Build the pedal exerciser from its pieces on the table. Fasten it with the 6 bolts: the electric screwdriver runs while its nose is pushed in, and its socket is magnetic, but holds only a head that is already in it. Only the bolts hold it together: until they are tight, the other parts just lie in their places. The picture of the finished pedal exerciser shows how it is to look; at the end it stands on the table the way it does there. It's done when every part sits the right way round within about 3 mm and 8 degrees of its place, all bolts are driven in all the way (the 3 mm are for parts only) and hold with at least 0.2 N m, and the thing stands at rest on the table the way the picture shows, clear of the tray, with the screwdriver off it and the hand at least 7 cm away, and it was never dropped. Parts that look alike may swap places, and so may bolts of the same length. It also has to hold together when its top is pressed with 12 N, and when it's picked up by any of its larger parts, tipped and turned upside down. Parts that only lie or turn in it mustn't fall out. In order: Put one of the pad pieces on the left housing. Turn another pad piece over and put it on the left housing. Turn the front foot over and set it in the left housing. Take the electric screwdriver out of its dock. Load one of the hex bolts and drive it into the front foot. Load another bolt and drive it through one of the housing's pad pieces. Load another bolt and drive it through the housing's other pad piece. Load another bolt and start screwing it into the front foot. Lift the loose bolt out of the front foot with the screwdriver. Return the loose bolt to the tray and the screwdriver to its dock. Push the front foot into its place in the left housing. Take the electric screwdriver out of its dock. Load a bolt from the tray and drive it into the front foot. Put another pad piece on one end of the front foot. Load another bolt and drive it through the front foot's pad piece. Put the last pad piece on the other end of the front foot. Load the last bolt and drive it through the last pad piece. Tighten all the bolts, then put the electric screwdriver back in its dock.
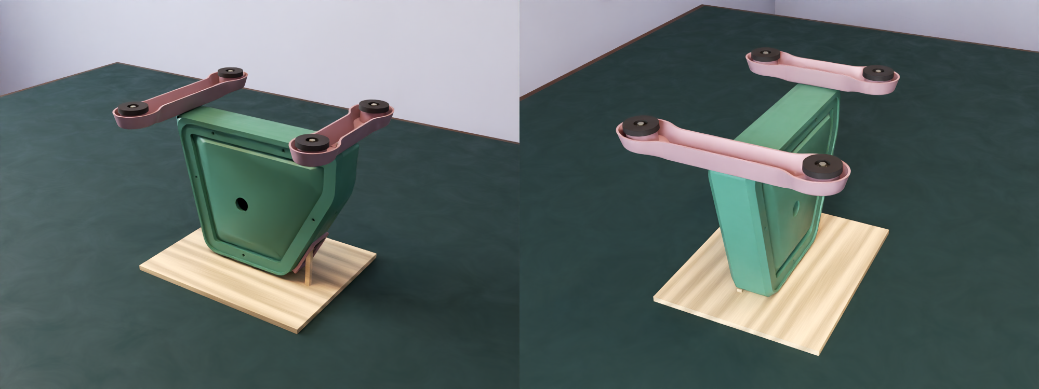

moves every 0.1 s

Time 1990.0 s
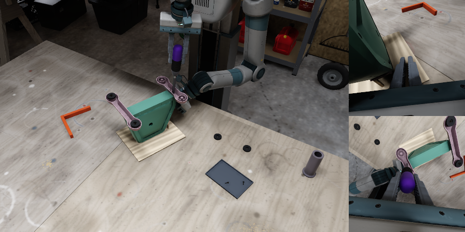C544 R504659486492600505400492498033e434594522 L477738494421556475471501596008e594721562

hold
hold
hold
hold
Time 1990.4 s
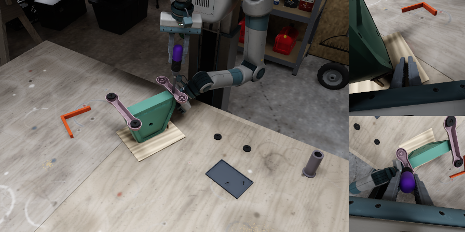C544 R504659486492600505400492498033e434594522 L477738494421556475471501596008e594721562

R501500499
hold
hold
hold
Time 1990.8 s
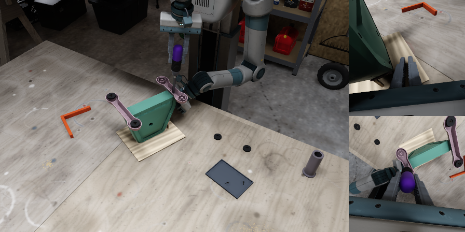C544 R504659486492600505400492498033e434594522 L477738494421556475471501596008e594721562

hold
hold
hold
hold
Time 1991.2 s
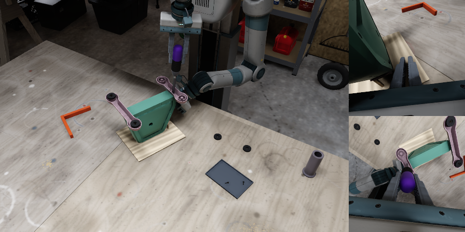C544 R504659486492600504400492498033e434594522 L477738494421556475471501596008e594721562

hold
R501500499499495501500
R502500500499482501500
R502500500500468501500
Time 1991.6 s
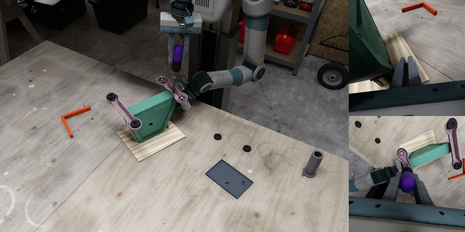C544 R504659486492600504401493489032e434595522 L477738494421556475471501596008e594721562

R502499500501458500500
R502500500501454500500
R502499501501452500500
R502500501500455500500
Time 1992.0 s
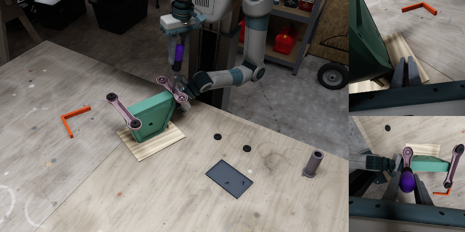C544 R504659487492600504414495450033e434597522 L477738494421556475471501596008e594721562

R502500501500468501500e501499500
hold
hold
hold
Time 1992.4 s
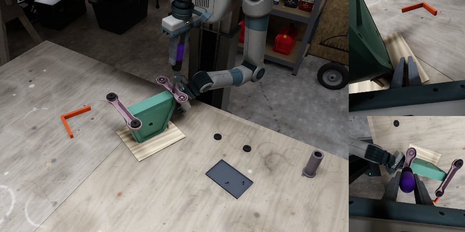C544 R504659487492600503430497429033e434597522 L477738494421556475471501596008e594721562

hold
hold
hold
R502500500497499501500
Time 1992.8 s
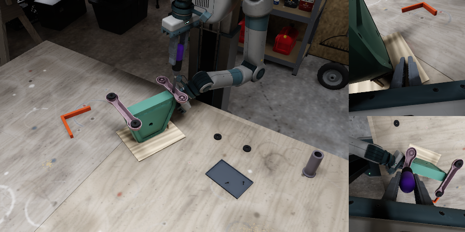C544 R504659487492600503430497428033e434597522 L477738494421556475471501596008e594721562

hold
hold
hold
hold
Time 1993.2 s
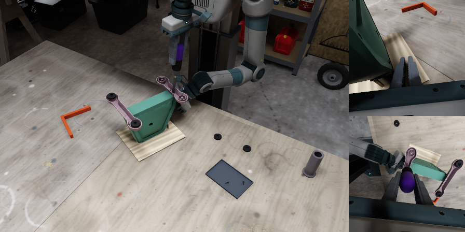C544 R504659487492600503431497428033e433597522 L477738494421556475471501596008e594721562

hold
hold
hold
hold
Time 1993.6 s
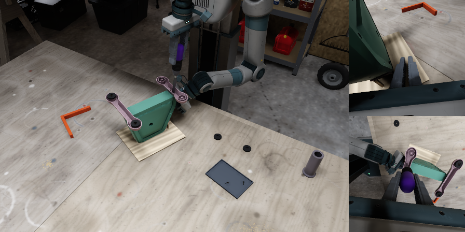C544 R504659487492600503431496428033e434597522 L477738494421556475471501596008e594721562

hold
hold
hold
hold
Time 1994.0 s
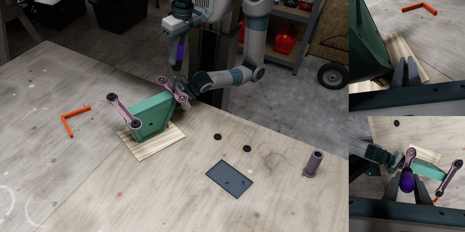C544 R504659487492600503431496428033e434597522 L477738494421556475471501596008e594721562

hold
hold
hold
hold
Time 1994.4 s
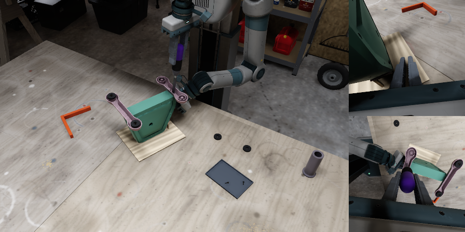C544 R504659487491600503431496428033e434597522 L477738494421556475471501596008e594721562

hold
hold
hold
hold
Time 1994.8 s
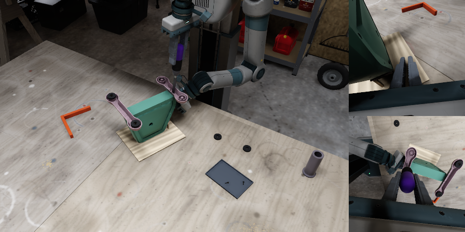C544 R504659487492600503431496428033e434597522 L477738494421556475471501596008e594721562

hold
hold
hold
hold
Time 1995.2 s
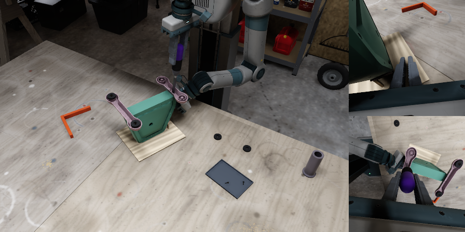C544 R504659487492600503431497428033e434597522 L477738494421556475471501596008e594721562

hold
hold
hold
hold
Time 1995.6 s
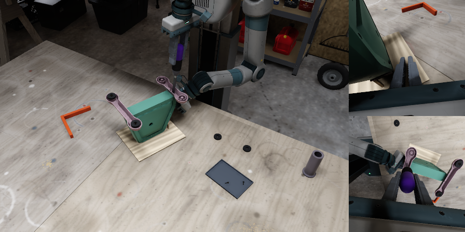C544 R504659487491600503431497428033e434597522 L477738494421556475471501596008e594721562

hold
hold
R502500499
hold
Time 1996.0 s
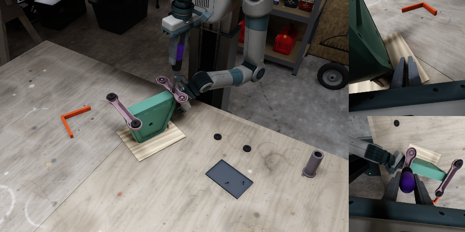C544 R504659487492600503431497428033e434597522 L477738494421556475471501596008e594721562

hold
hold
hold
hold
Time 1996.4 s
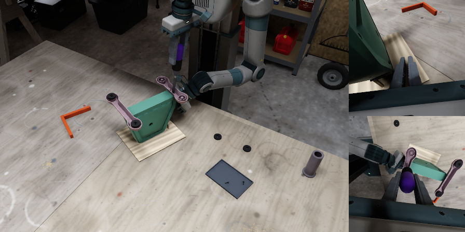C544 R504659487492600503431496428033e434597522 L477738494421556475471501596008e594721562

hold
hold
hold
hold
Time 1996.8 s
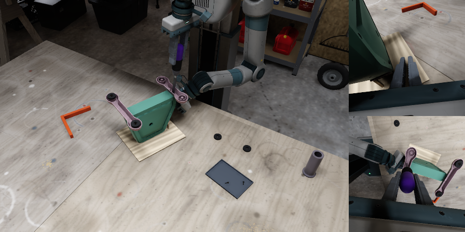C544 R504659487492600503431497428033e434597522 L477738494421556475471501596008e594721562

hold
hold
hold
hold
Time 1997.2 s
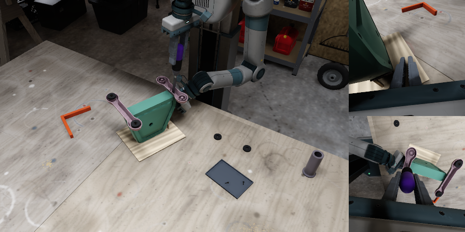C544 R504659487492600503431496428033e434597522 L477738494421556475471501596008e594721562

hold
hold
hold
hold
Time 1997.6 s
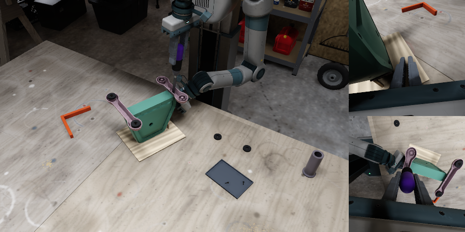C544 R504659487492600503431497428033e434597522 L477738494421556475471501596008e594721562

hold
hold
R502501500
R502500500
